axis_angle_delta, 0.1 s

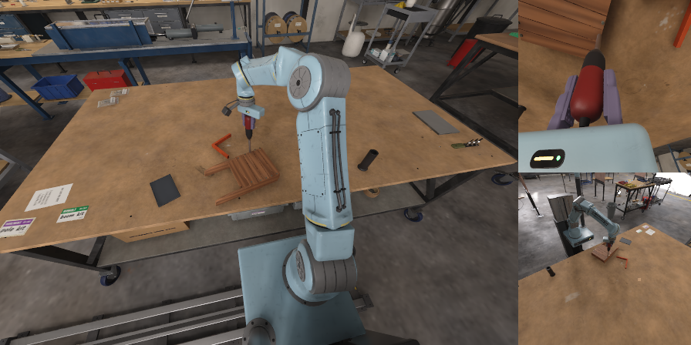R 622 106 223, -6 7 -100, 71 71 0, 30. Base. Camera 13 170 675, 60 -12 -79, -20 -98 0

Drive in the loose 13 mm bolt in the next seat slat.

position: 0.0 0.0 -0.4; rotation: 0.64 0.65 -0.41 0.2; gripper: 0.0
